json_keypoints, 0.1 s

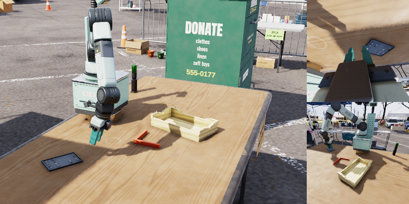R 210 -421 86, -32 0 -95, 4 -100 -1, 28. Camera 987 -1631 770, -37 87 -34, 92 39 2
{"arm": {"points": [247.5, -420.3, 199.7, 208.8, -396.8, 85.9, 210.6, -445.0, 85.6]}}

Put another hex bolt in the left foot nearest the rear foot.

{"arm": {"points": [202.5, -459.2, 196.6, 177.1, -431.5, 80.2, 171.8, -479.4, 79.9]}}
